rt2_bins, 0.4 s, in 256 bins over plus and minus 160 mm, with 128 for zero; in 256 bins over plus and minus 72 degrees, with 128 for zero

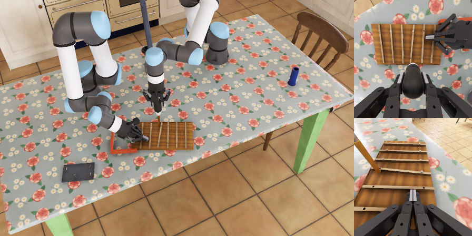R 506 -258 793, 33 70 -63, 91 -41 1, 0. L 458 -152 952, 4 -2 -100, -42 -91 0, 35. Camera 1603 -565 2151, -62 28 -73, 42 91 -1

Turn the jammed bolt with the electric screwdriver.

0 128 128 128 128 128 128 255 128 128 128 128 128 128 179
